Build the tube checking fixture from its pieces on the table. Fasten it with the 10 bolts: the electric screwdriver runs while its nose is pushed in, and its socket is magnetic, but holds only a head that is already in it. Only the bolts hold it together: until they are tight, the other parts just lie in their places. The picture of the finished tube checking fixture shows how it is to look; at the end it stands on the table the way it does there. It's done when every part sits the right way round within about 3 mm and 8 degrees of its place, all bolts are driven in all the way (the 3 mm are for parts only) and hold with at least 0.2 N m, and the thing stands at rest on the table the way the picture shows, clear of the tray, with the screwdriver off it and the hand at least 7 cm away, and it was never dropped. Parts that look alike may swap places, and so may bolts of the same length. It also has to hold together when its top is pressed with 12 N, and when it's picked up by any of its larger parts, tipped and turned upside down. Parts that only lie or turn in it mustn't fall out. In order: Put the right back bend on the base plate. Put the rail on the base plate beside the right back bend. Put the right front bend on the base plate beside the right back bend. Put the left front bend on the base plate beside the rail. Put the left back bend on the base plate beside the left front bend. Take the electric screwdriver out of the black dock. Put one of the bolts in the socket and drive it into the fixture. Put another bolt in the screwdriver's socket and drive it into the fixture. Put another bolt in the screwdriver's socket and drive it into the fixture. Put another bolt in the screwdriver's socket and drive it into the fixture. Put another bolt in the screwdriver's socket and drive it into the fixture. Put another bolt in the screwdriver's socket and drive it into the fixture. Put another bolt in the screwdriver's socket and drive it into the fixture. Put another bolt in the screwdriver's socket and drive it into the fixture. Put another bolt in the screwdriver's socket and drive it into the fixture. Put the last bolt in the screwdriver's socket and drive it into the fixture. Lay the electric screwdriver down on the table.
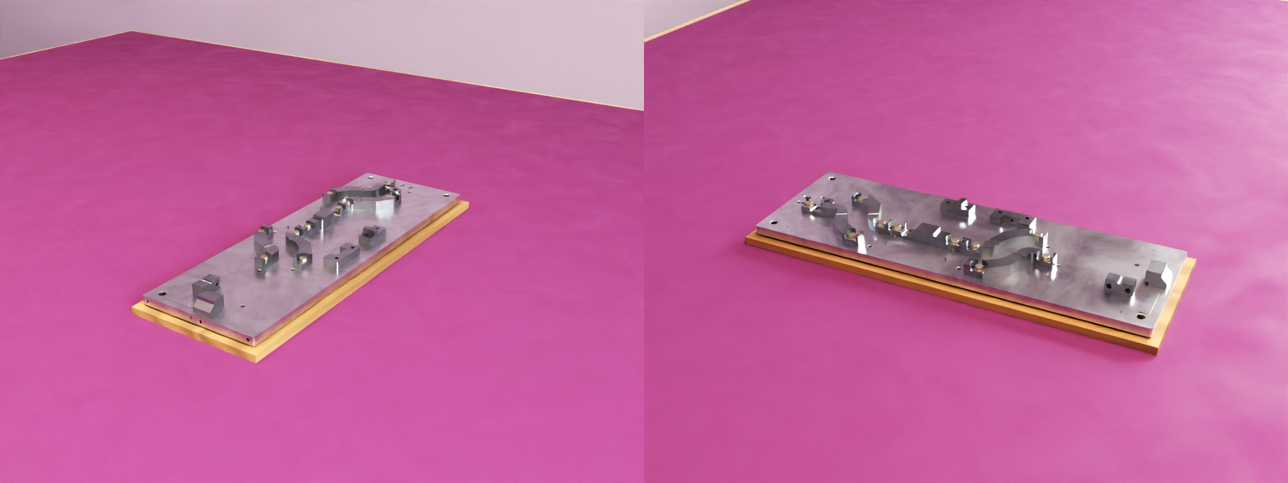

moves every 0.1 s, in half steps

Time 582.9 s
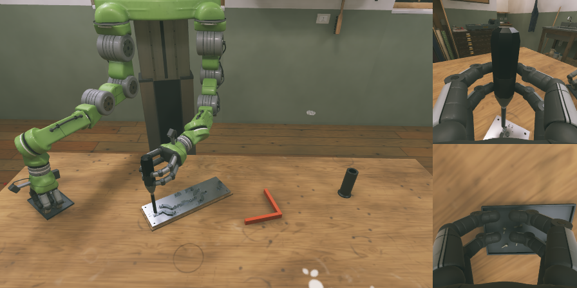C533 R354676417492599488419501559011t518486631i518513631m482514630r482486631e383612497 L449630408448514416415502553027t518521646i518478646m482478646r482521646e490633538

Li499544474m499543475r499458476
Li499544474m499543475r499458476
Li499544474m499543475r499458476
Li499544474m499543475r499458476
Li499544474m499543475r499458476
Li499544474m499543475r499458476
Li499544474m499543475r499458476
Li499544474m499543475r499458476
Li499544474m499543475r499458476
Li499544474m499543475r499458476
Lt501471486i499544474m499543475r499458476
Li499544474m499543475r499458476
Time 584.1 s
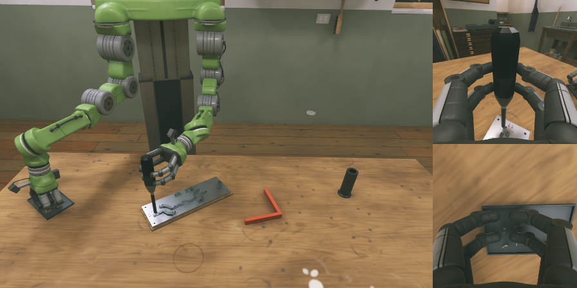C533 R354676417492599488419501559011t518486631i518513631m482514630r482486631e383612497 L449630408448514416415502553027t518521646i518478646m482478646r482521646e490633538

Li499544474m499543475r499458476
Lt500471486i499544474m499543475r499458476
Li499544474m499543475r499458476
Li499544474m499543475r499458476
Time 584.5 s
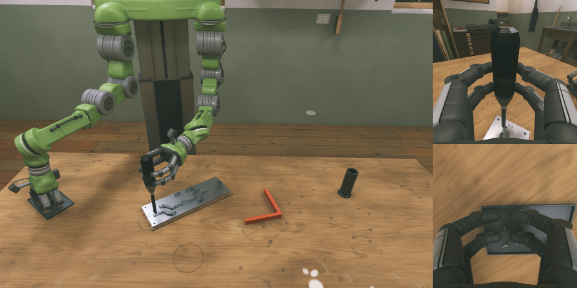C533 R354676417492599488419501559011t518486631i518513631m482514630r482486631e383612497 L449630408448514416415502553027t519521646i518478646m482478646r482521646e490633538

Li499544474m499543475r499458476
Li499544474m499543475r499458476
Li499544474m499543475r499458476
Li499544474m499543475r499458476
Li499544474m499543475r499458476
Li499544474m499543475r499458476
Li499544474m499543475r499458476
Li499544474m499543475r499458476
Li499544474m499543475r499458476
Li499544474m499543475r499458476
Li499544474m499543475r499458476
Li499544474m499543475r499458476
Li499544474m499543475r499458476
Li499544474m499543475r499458476
Li499544474m499543475r499458476
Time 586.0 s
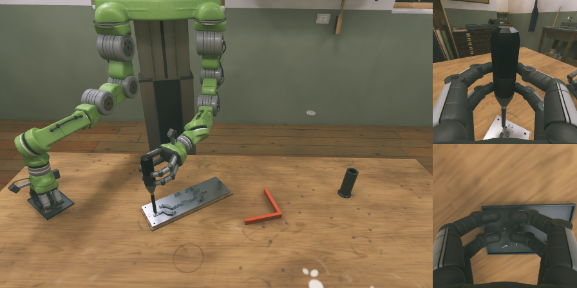C533 R354676417492599488419501559011t518486631i518513631m482514630r482486631e383612497 L449630408448514416415502553027t519521646i518478646m482478646r482521646e490633538

Li499544474m499543475r499458476
Li499544474m499543475r499458476
Li499544474m499543475r499458476
Li499544474m499543475r499458476
Li499544474m499543475r499458476
Li499544474m499543475r499458476
Li499544474m499543475r499458476
Li499544474m499543475r499458476
Lr499458476
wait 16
Rt500501500i500499500m500499500r500501500
R502500501500496500500 L500496504
R502502501500492500500 L498496505
R502506501500490500500
